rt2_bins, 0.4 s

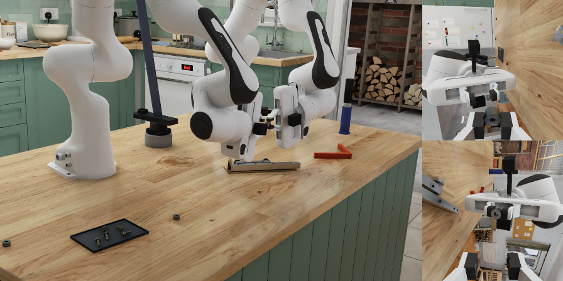R 480 -86 930, 0 98 -18, 0 18 98, 30. L 465 2 924, -22 -96 -16, 3 16 -99, 16. Camera 1260 -1361 1295, -58 77 -27, 79 61 3

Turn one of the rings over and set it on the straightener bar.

0 129 62 117 69 128 125 160 118 120 122 162 119 81 217
